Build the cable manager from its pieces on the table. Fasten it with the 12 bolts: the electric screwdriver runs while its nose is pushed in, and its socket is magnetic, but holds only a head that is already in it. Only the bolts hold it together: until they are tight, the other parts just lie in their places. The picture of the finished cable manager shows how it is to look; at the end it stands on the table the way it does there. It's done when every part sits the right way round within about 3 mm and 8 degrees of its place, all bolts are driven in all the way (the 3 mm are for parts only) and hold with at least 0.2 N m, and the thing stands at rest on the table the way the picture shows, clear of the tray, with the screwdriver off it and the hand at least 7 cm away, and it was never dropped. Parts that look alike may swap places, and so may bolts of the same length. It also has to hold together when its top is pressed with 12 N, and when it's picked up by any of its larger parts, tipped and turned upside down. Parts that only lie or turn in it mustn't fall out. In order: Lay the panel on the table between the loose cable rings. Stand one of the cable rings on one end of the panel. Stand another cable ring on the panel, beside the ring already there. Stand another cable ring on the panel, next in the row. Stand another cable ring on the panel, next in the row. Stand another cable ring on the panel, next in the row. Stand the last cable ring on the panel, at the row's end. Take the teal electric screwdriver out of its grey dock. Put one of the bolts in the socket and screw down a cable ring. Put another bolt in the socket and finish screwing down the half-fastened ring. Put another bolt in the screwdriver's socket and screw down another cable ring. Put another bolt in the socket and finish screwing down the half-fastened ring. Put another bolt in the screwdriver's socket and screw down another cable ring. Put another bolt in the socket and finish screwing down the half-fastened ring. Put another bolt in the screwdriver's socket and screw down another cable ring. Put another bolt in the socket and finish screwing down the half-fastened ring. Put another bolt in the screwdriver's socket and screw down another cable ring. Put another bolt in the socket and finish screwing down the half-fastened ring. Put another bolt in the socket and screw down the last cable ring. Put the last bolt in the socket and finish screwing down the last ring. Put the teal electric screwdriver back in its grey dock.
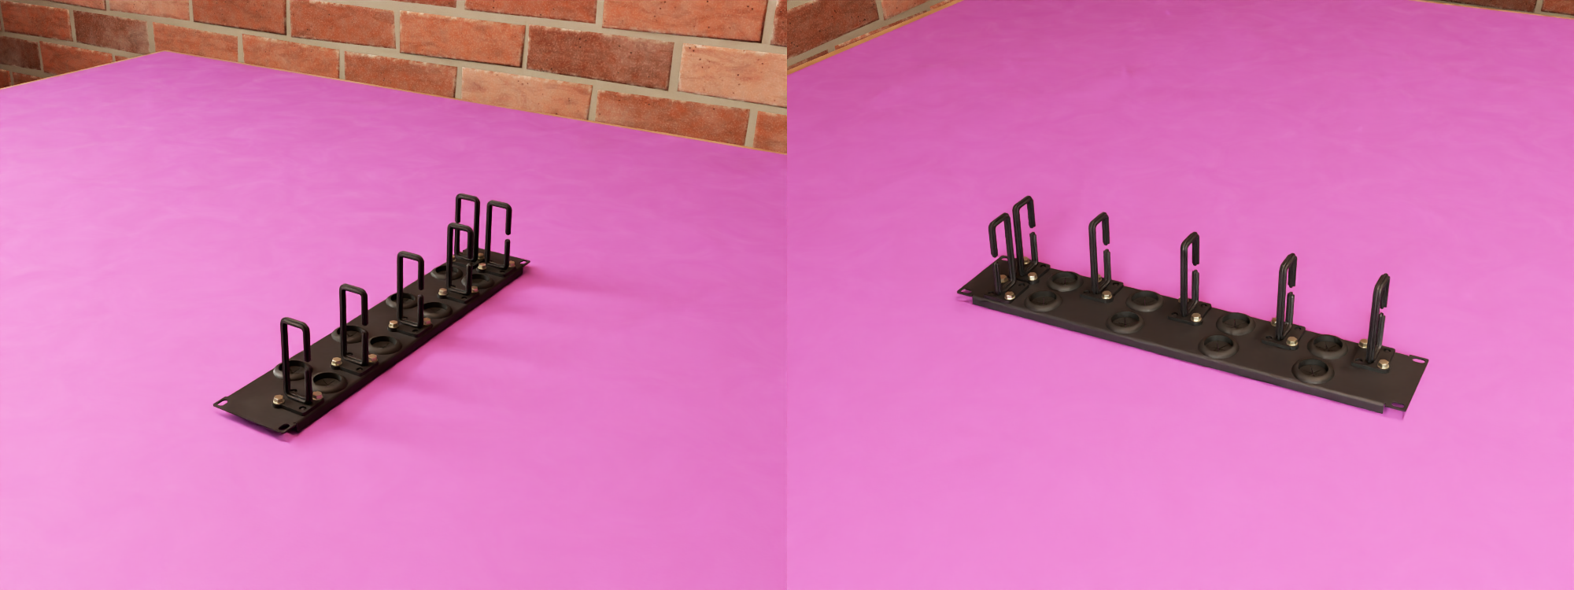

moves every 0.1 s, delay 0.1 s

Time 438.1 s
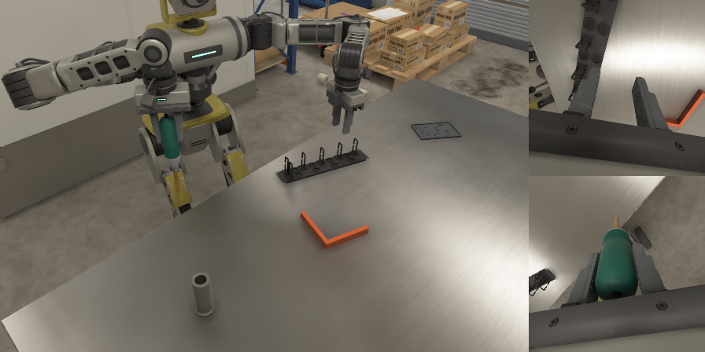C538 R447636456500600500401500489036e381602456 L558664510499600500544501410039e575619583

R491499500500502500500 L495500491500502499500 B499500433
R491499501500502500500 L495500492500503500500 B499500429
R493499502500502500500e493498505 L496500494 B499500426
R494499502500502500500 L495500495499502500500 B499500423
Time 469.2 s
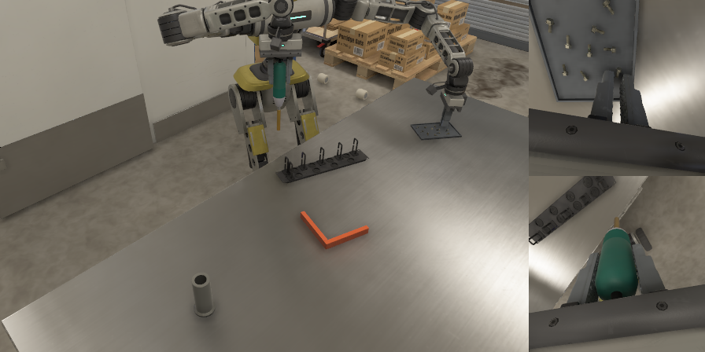C538 R515636529500600500400500493036e446599537 L666704584500600500510500599010e649628650

L500503500500500500503
L500503501500500500496
hold
L500502501500500500495
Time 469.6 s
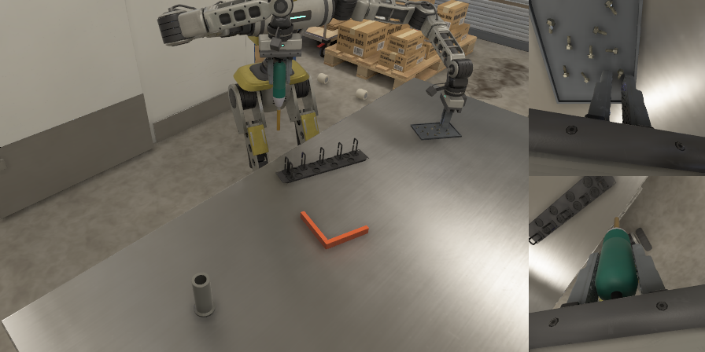C538 R515636529500600500400500493036e446599537 L666705583500600500510500600012e649628650

hold
hold
L499502499500500500495
hold
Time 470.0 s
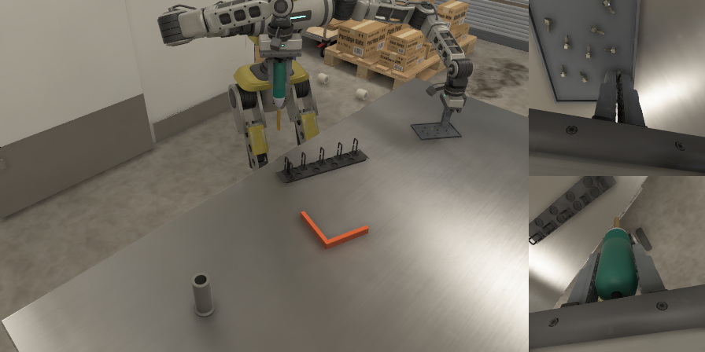C538 R515636529500600500400500493036e446599537 L666705584500600500510500600005e649628650

hold
hold
L500502500
hold
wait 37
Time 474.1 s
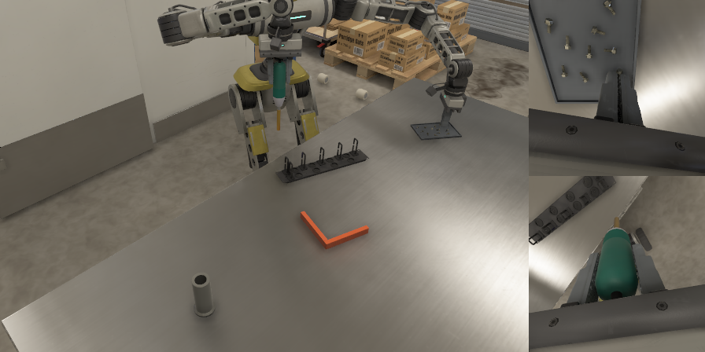C538 R515636529500600500400500493036e446599537 L666705584500600500510500600002e649628650

hold
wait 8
R506498499500499500500 L500499500
R515496499500497500500 L499495500
R529493497500495500500 L494489496499499502500
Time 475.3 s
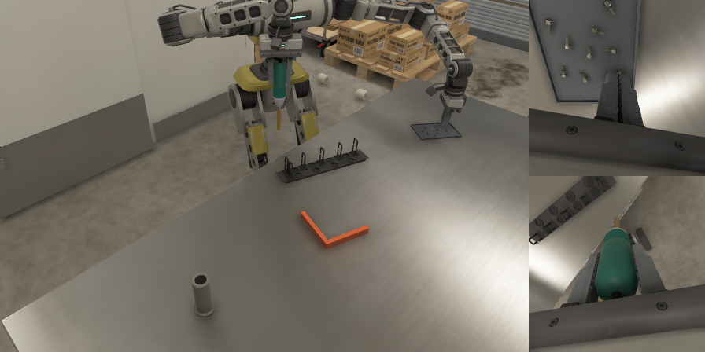C538 R516636529500600500400500493036e446599536 L666705584500600500510500600002e649628650

R543491495500492500500 L486483491497498505500
R551491494500491500500 L474483484495496510500
R552492495500490500500e549485498 L462485478494494514500
R551492496499490499500e549482503 L455487474494494516500
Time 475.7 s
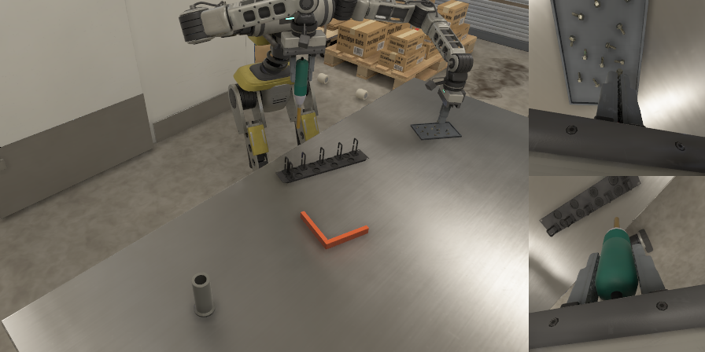C538 R533633527500600501402500482036e464596533 L660699580492600496506505600002e649627651

R552490496499490499500 L454487471494493517500
R552490495499490500500 L456489471494493517500
R552490495499490500500 L458491471494493517500
R543492496500492499500 L458491471495493518500
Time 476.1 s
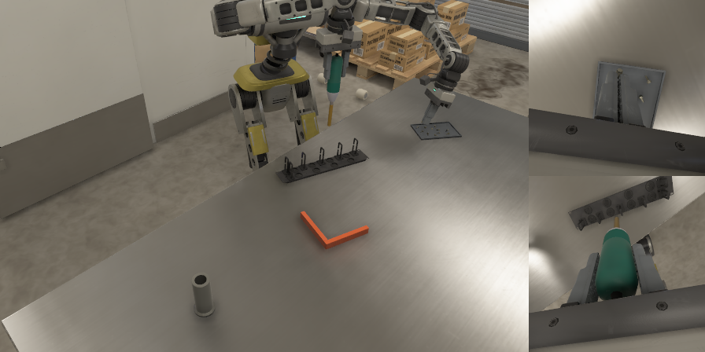C538 R556629525499600500405500467036e486591535 L640693567469594485493514599002e649629646

R530494496500494499500 L457490470495494518500
R516497496 L456489469495494518500e497507483
R506498498 L455488471496494518500
L455487472497494518500
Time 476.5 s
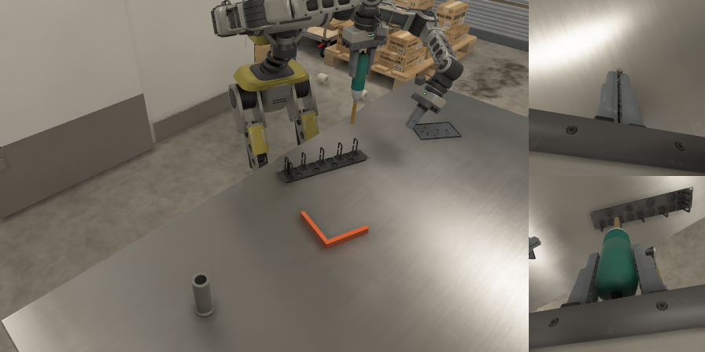C538 R570627523500600501409500459036e502590540 L621689554447581475479517596002e647633639

L455488472497495518500
L456488471496495518500
L456486471497495518500
L456485471497496519500
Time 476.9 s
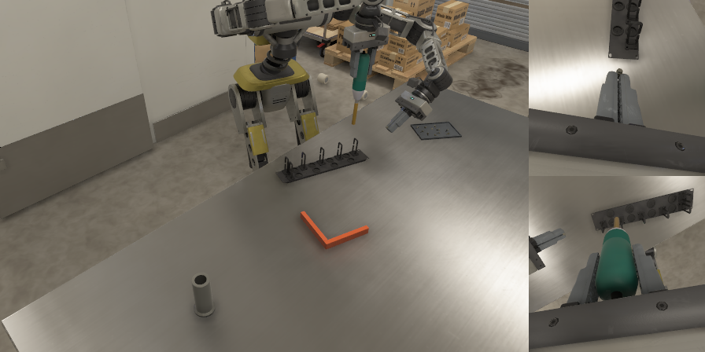C538 R570627523500600500409500459036e502590540 L601683542430563466467514594002e644638632

L456485471497496519500
L457486471498497518500
L458485473498497518500
L465488478499497516500
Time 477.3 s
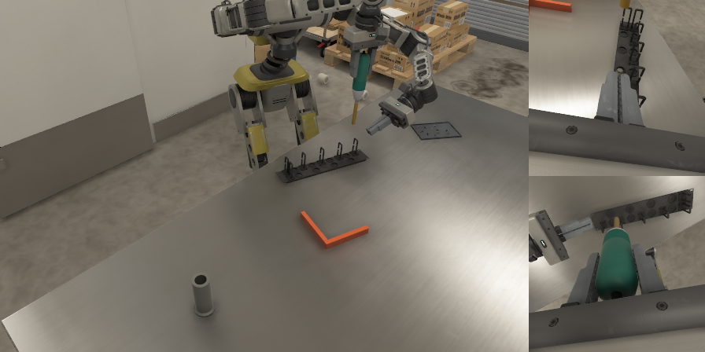C538 R570627523500600500409500459036e502590540 L582677529417540460460506591002e638647621

L476493484499498511500e487510486
L487497491499499506500
L495499496
hold
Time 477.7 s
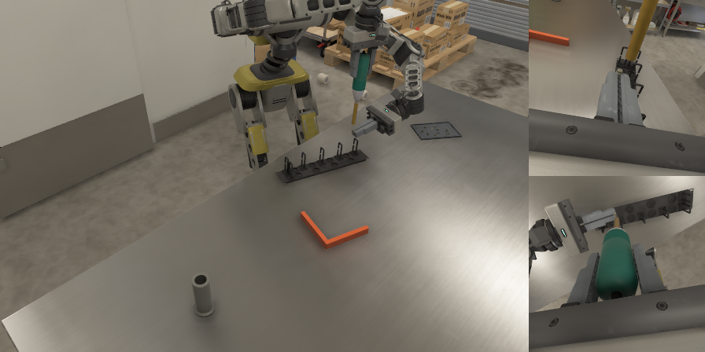C538 R570627523500600500409500459036e502590540 L571673521413524458456500590002e632652615

hold
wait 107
R500500499
R501501498
R501503497
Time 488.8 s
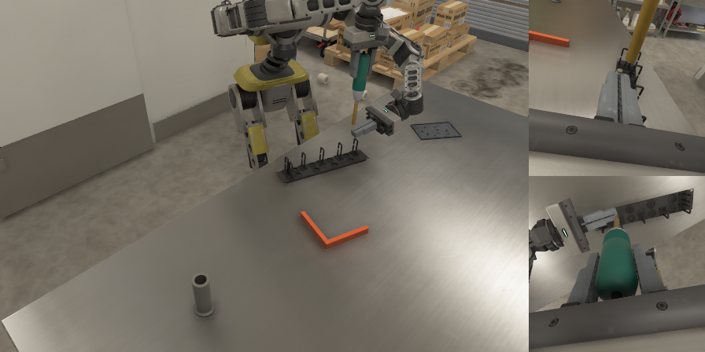C538 R570627523500600500409500459036e502590540 L571673521413524457456500590002e632652615

R501505497
R501506497
R501505498 L500499500
R500503499
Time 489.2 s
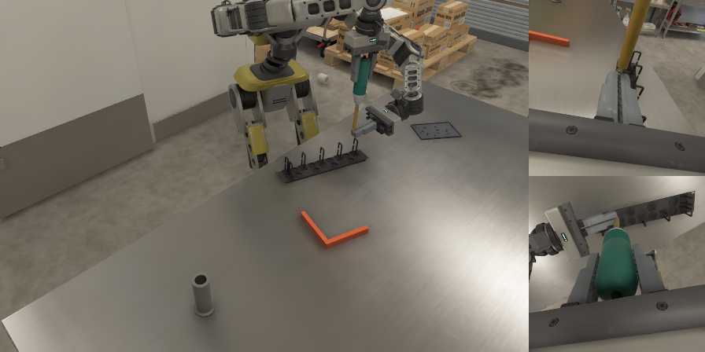C538 R571630521500600500409500459036e503592540 L571673521413524457456500590002e632652615

R499502500
R499502500
R499502500
R500503500
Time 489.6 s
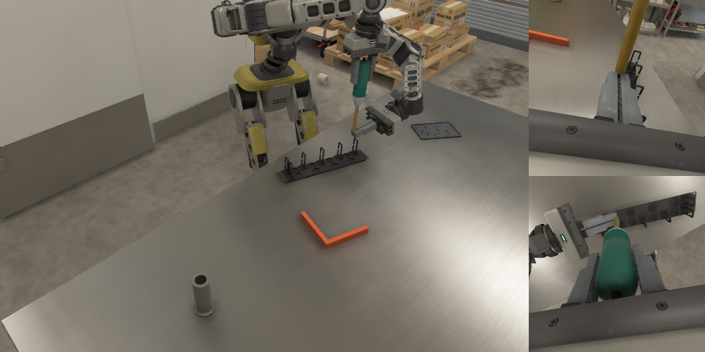C538 R570631521500600500409501459036e502592539 L571674521413524458456500590002e632652615

R500505500
R501505500 L500497500
R500505500
R500505501 L500496501498500503500
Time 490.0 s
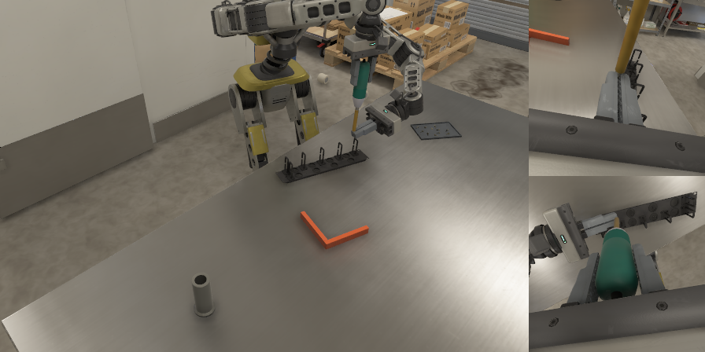C538 R571632521500600501409500459036e502593539 L571674521413525457456500590002e632652615

R500505500 L500496501497500505500
L499497500496500509500
L498497499494501513500
L498497499493500514500
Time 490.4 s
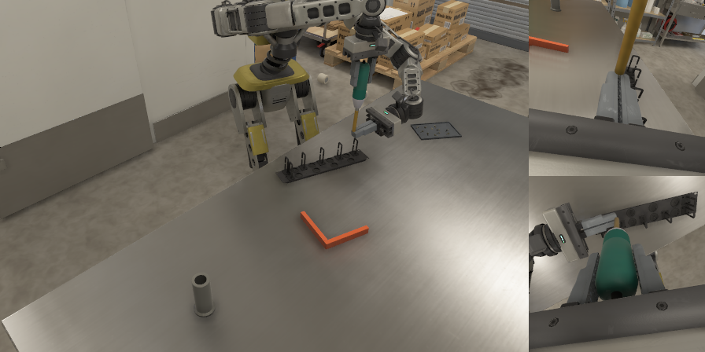C538 R570633521500600501409500459036e502593539 L570674521411515457456500590002e630655616

L499497499493499513500
L500497499496500509500
L499498500
R500502500 L499498500
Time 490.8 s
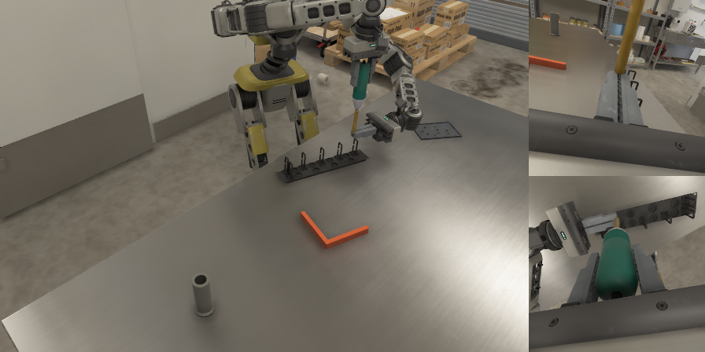C538 R571633521500600500409500459036e502593539 L570674521410499457457500590002e625662616

R501500501
R501499501
R500498500
hold
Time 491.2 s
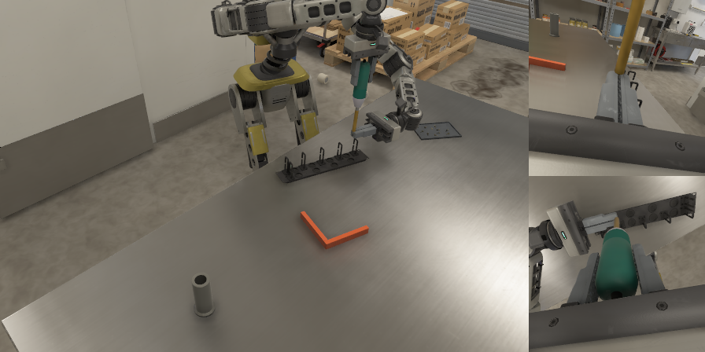C538 R571632521500600500409500459036e503593539 L570673521410499457457500590002e625662616

hold
hold
hold
hold
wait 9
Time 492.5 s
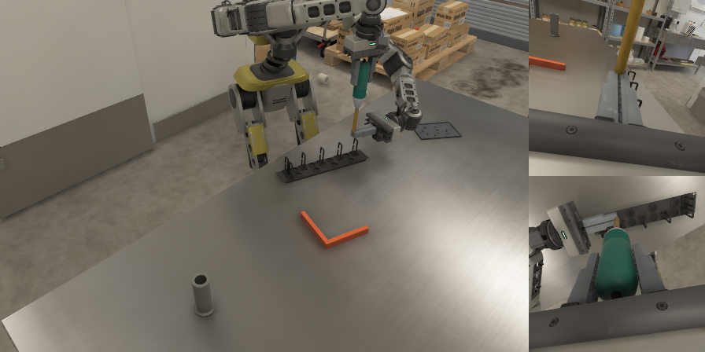C538 R571632521500600500409500459036e503593539 L570673521410499456456500590001e625662616

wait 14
L500499500499500500515
hold
hold
hold
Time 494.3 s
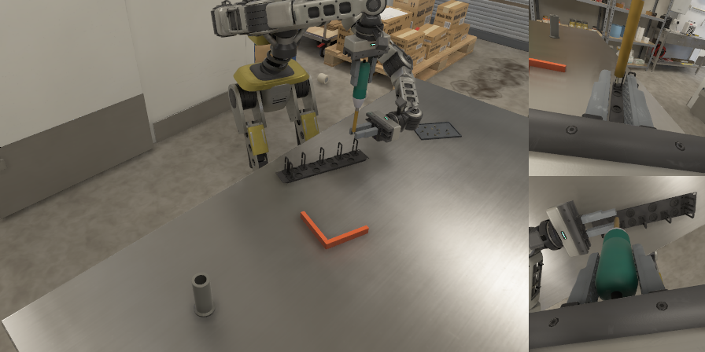C538 R571632521500600500409500459036e503593539 L570673521410498457457501590016e625662616

L500502501501500500506
hold
hold
hold
L502500501
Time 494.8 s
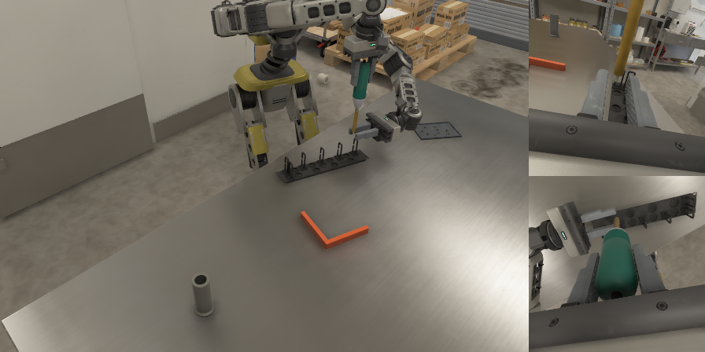C538 R571632521500600500409500459036e503593539 L570673521410498457457500590022e625662616

L507500503
L512503507500501497497
L516508510502504492507
R500497501 L516513511503507487495
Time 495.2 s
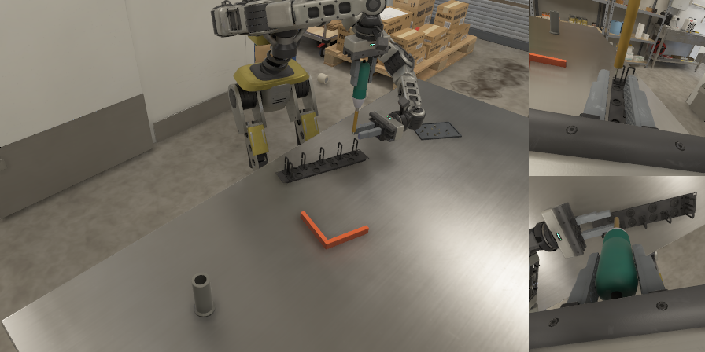C538 R571632521500600500409500459036e502593539 L574674523409502458458501591019e626661617

R500494500 L514519510504510482500
R501492502 L512523510505512479495
R503491506 L512523511506513478500
R508499513 L513522511506513479500
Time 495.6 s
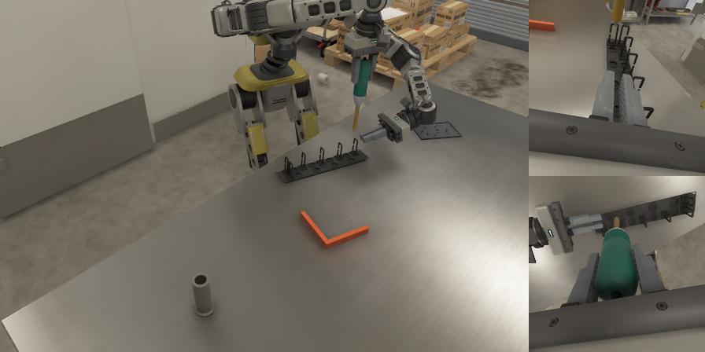C538 R571630521500600500409500459036e503592540 L579682527408525471471504596008e630654614

R514514522 L514521510505513479500
R518526527 L511522509505512481492
R518530528500500501500 L506523507504509485500
R515532524 L500523504503506490500
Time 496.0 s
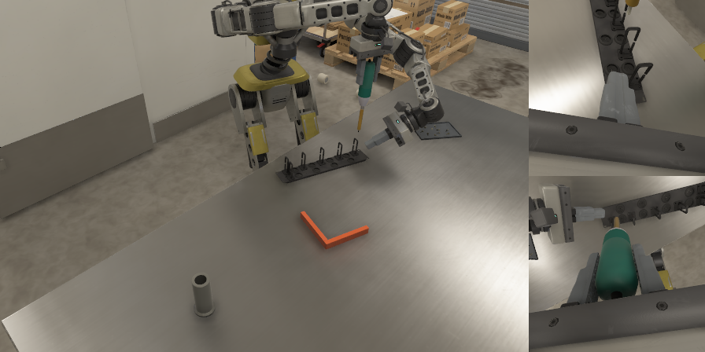C538 R577637531500600500409500459036e506594541 L585693532418556493492502600000e629647607

R511533518 L494523500
R506532511 L492521499500501499500
R503530506 L495517500
R501524503 L499512500
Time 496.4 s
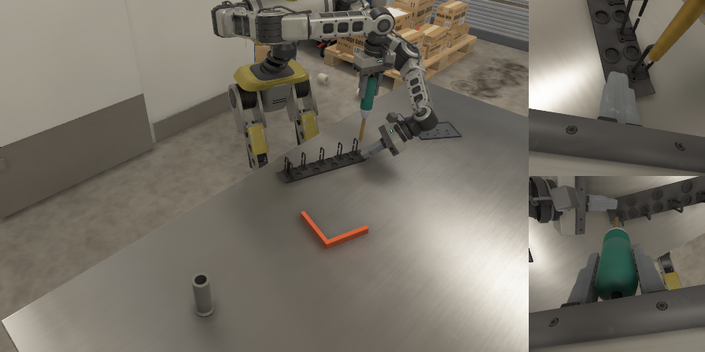C538 R582652538499600500409499459036e510601541 L583702532421561497496500600000e625648603

R500517500 L500512501
R500510499 L501513502
hold
hold
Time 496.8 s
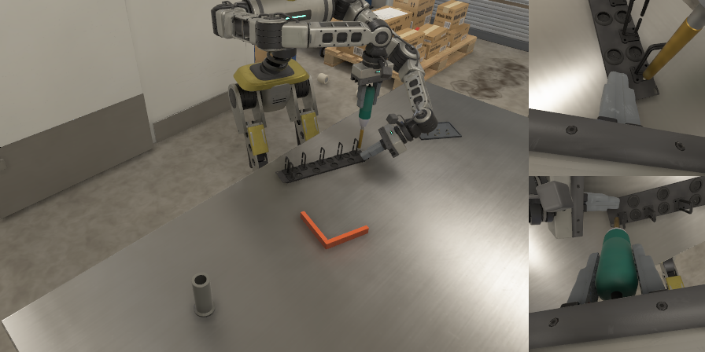C538 R582659539499600500409499459036e510605540 L583702531420560496496502600000e624649602

R500499499
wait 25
R500501499
R500503498
R500503497
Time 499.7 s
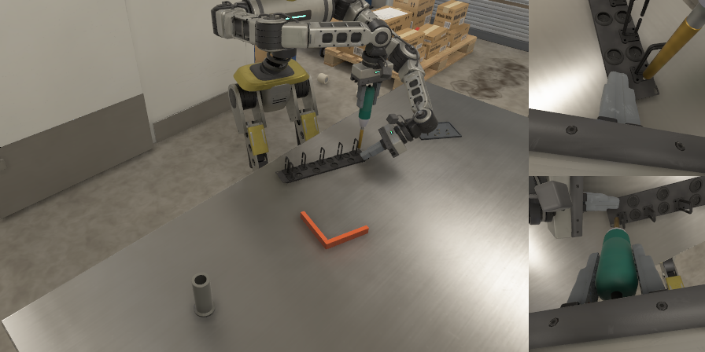C538 R581659539499600500409499459036e510605540 L583702531420560496496502600000e624649602

R500503497
R500503497
R500503498
R500502499
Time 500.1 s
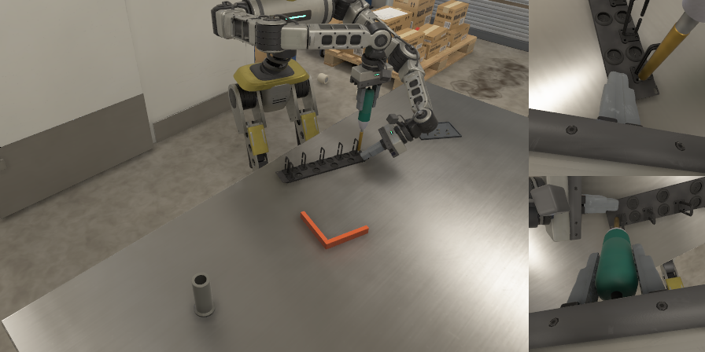C538 R581661538499600500409499459036e509606539 L583702531420560496496502600000e624649602

R500501499
R500501499
R500502499
R500503499
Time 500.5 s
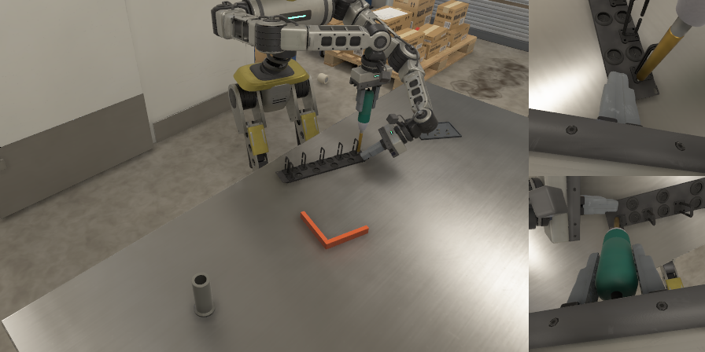C538 R581662538499600500409499459036e509606539 L583702531420560496496502600000e624649602

R501502499
R501502499
hold
hold
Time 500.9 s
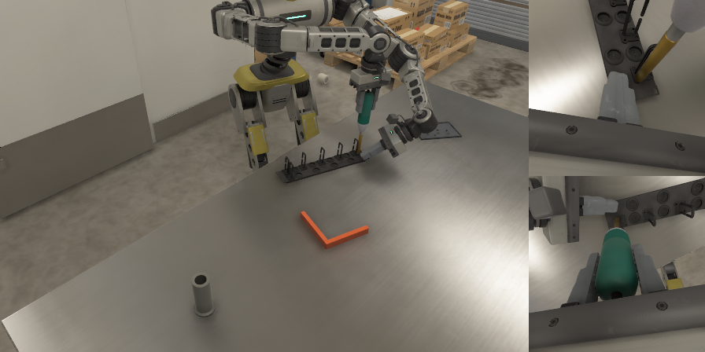C538 R581663538499600500409499459036e509607539 L583702531420560496496502600000e624649602

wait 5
R500502500
R500504500
R500506500
R500507499500500500500
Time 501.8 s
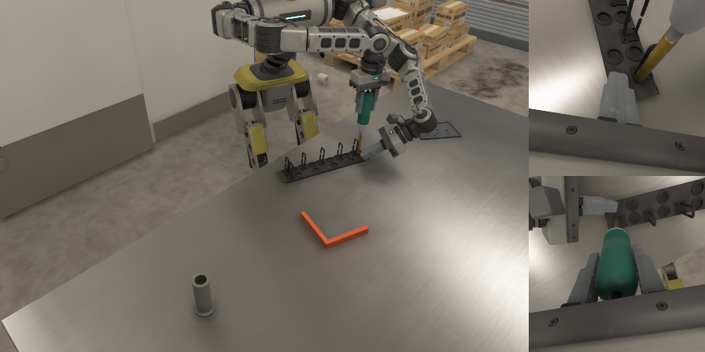C538 R581663538499600500409499459036e509607539 L583702531420560496496502600000e624649602

R500508499
R501508499
R501508500
R501509500
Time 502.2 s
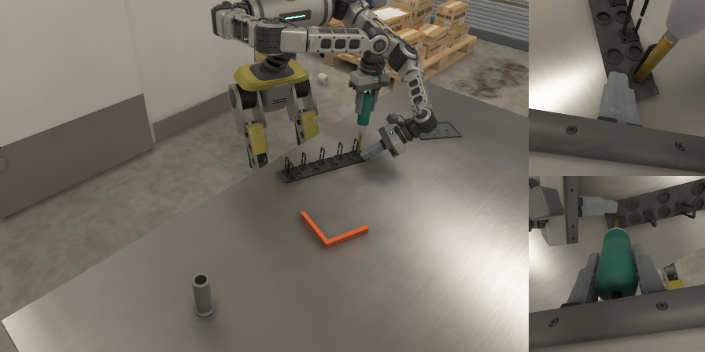C538 R581664538499600499409499459036e509607539 L583702531420560496496502600000e624649602

hold
hold
hold
hold
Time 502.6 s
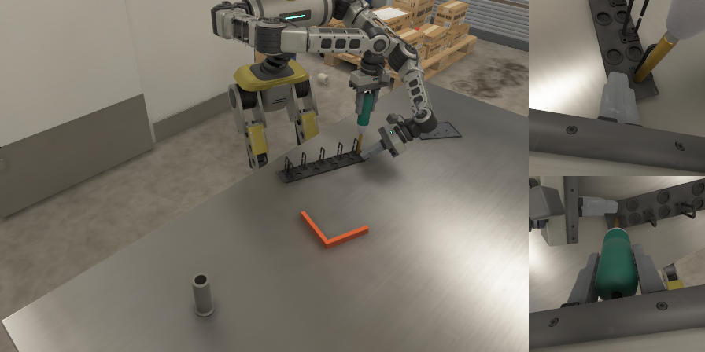C538 R581664538499600499409499459036e509607539 L583702531420560496496502600000e624649602

hold
R500508499
hold
hold
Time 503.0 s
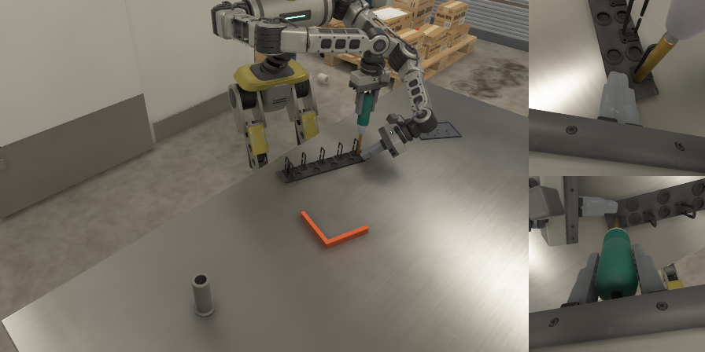C538 R581664538499600499409499459036e509608539 L583702531420560496496502600000e624649602

hold
hold
hold
hold
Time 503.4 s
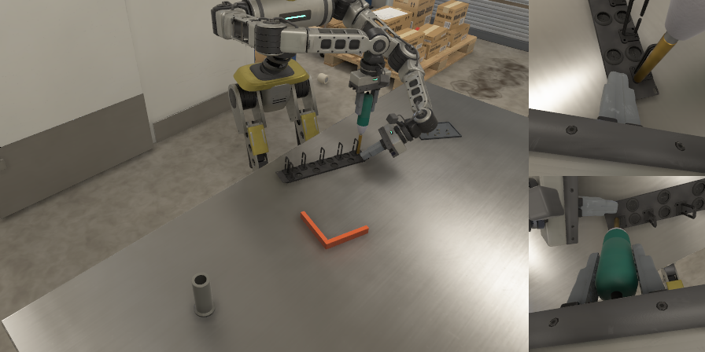C538 R581664538499600499409499459036e509608539 L583702531420560496496502600000e624649602

hold
hold
hold
hold
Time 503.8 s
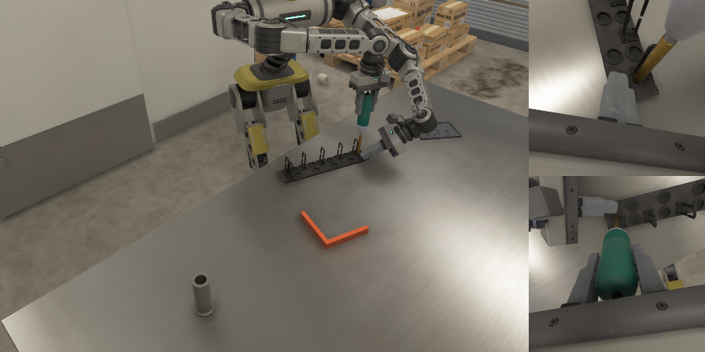C538 R581665538499600499409499459036e509608539 L583702531420560496496502600000e624649602

hold
hold
hold
hold
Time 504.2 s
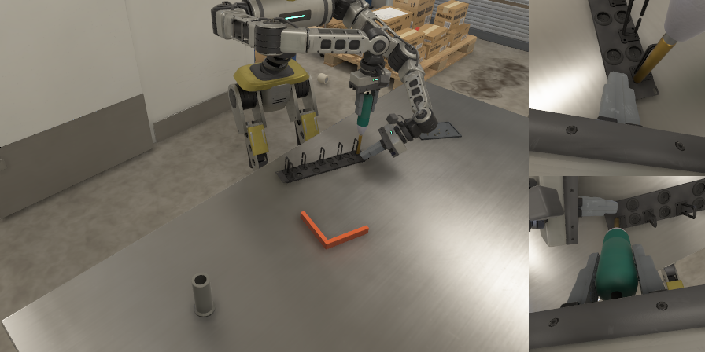C538 R581665538499600499409499459036e509608539 L583702531420560496496502600000e624649602

hold
hold
hold
hold
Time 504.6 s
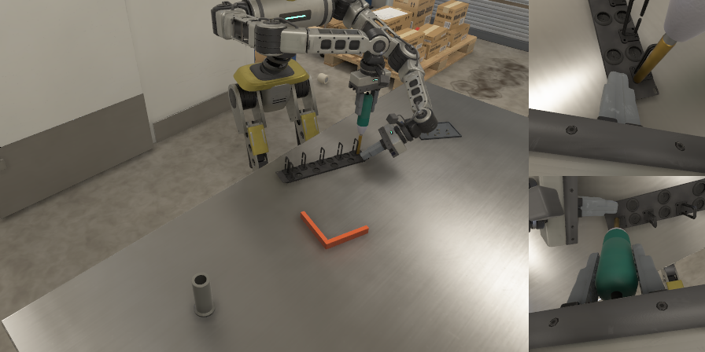C538 R581665538499600499409499459036e509608539 L583702531420560496496502600000e624649602

hold
hold
hold
hold
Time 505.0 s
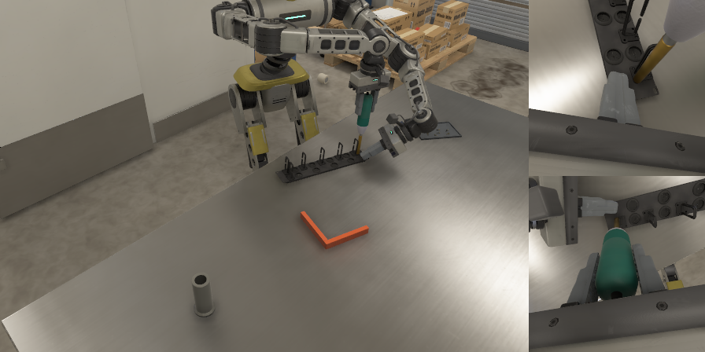C538 R581665538499600499409499459036e509608539 L583702531420560496496502600000e624649602

hold
hold
hold
R500506499
